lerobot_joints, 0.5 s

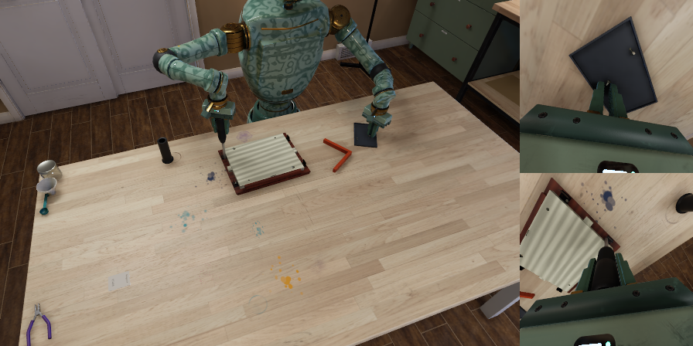R joints 109 75 -87 110 -127 119 25, 467 -398 164, 1 -1 -100, -51 -86 0, 33. L joints 57 33 -39 96 107 -142 -156, 541 244 17, 0 0 -100, -94 -35 0, 10. Torso joints 212. Base. Camera 1466 -570 1030, -64 20 -74, 32 95 -1
{"right_j1.pos": 108.6, "right_j2.pos": 75.3, "right_j3.pos": -87.3, "right_j4.pos": 109.8, "right_j5.pos": -127.0, "right_j6.pos": 118.5, "right_j7.pos": 25.1, "right_grip.pos": 30, "left_j1.pos": 56.7, "left_j2.pos": 33.0, "left_j3.pos": -38.8, "left_j4.pos": 95.7, "left_j5.pos": 106.8, "left_j6.pos": -141.6, "left_j7.pos": -156.4, "left_grip.pos": 9, "t1.pos": 212.3, "forward.pos": 0.0, "left.pos": 0.0, "turn_left.pos": 0.0}

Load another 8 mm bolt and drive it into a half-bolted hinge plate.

{"right_j1.pos": 109.6, "right_j2.pos": 75.3, "right_j3.pos": -86.9, "right_j4.pos": 109.9, "right_j5.pos": -127.1, "right_j6.pos": 120.2, "right_j7.pos": 24.4, "right_grip.pos": 0, "left_j1.pos": 56.2, "left_j2.pos": 32.8, "left_j3.pos": -37.9, "left_j4.pos": 95.8, "left_j5.pos": 106.8, "left_j6.pos": -142.3, "left_j7.pos": -162.9, "left_grip.pos": 6, "t1.pos": 212.1, "forward.pos": -0.1, "left.pos": 0.0, "turn_left.pos": 0.0}
